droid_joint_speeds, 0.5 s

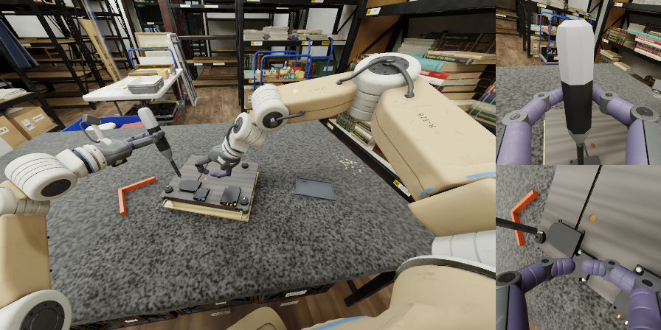R joints 115 30 -113 101 -41 -3 -86, 531 -113 890, 45 41 -79, -22 -81 -54, 6, tips 0 -11 130, 0 11 131. L joints 55 -9 8 74 -65 -35 130, 619 -1 1024, 58 -80 -12, -76 -59 26, 25, tips 0 20 145, 0 -21 146. Torso joints 382. Base. Head -28 39. Camera 112 -40 1261, 69 -36 -63, -46 -89 0

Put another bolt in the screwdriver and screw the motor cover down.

[0.04, 0.25, 0.13, -0.02, -0.47, 0.11, 1.56, 0.95, 0.000, 0.000, 0.000, 0.000, 0.000, 0.000, -0.12, -0.06, -0.25, 0.04, 0.26, 0.07, -0.51, 0.92, 0.000, 0.000, 0.000, 0.000, 0.000, 0.000, 0.001, 0.000, 0.000, 0.000, 0.00, 0.00]
